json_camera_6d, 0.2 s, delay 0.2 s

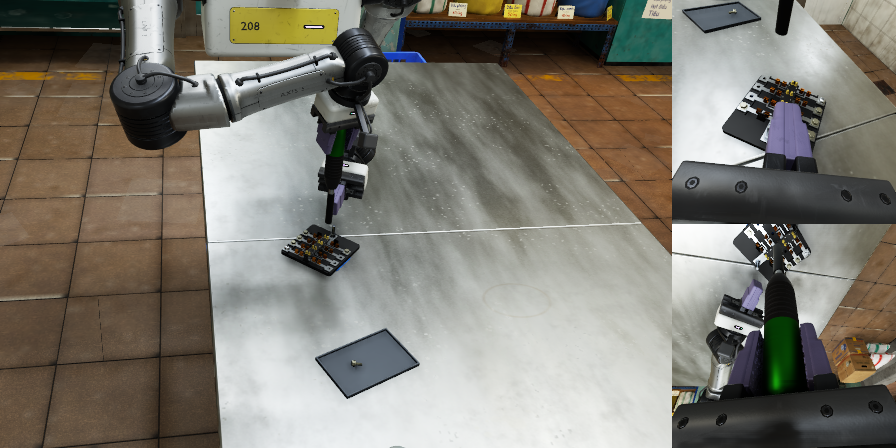R -2 -146 1220, -22 64 74, -85 24 -47, 31. L -5 -39 1414, -26 75 -62, -97 -21 15, 0. Base. Camera 867, 9 -81 -58
{"right": {"position": [-0.002, -0.146, 1.220], "rotation": [0.478, 0.731, -0.488, -0.850, 0.243, -0.468], "gripper": 0.031}, "left": {"position": [-0.005, -0.039, 1.414], "rotation": [0.019, -0.633, -0.774, -0.967, -0.210, 0.148], "gripper": 0.000}, "base": [0.000, 0.000, 0.000]}

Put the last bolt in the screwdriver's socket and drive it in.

{"right": {"position": [-0.067, -0.146, 1.163], "rotation": [0.476, 0.732, -0.487, -0.850, 0.241, -0.468], "gripper": 0.000}, "left": {"position": [0.058, -0.032, 1.376], "rotation": [-0.111, -0.483, -0.868, -0.915, -0.292, 0.279], "gripper": 0.009}, "base": [0.000, 0.000, 0.000]}
